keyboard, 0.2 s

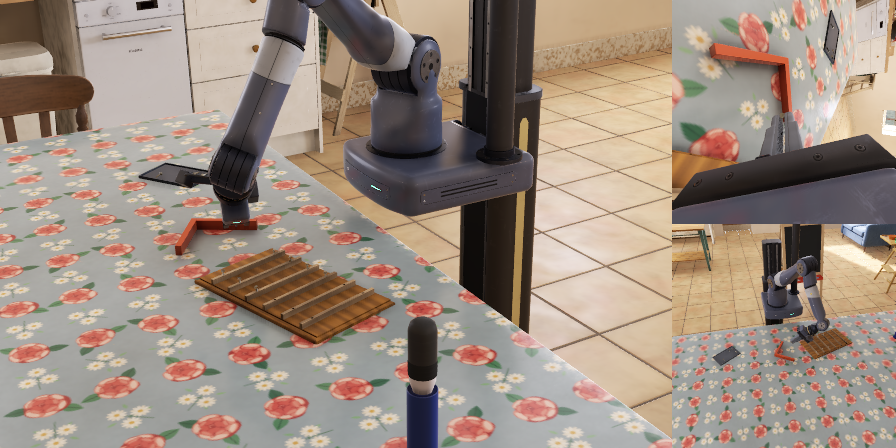R -218 700 1700, -14 64 76, -14 -77 63, 6. Base. Camera 773, -1 40 92, 100 3 0

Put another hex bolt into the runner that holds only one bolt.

> d15 r2 s41 k3 e3 j9 x6
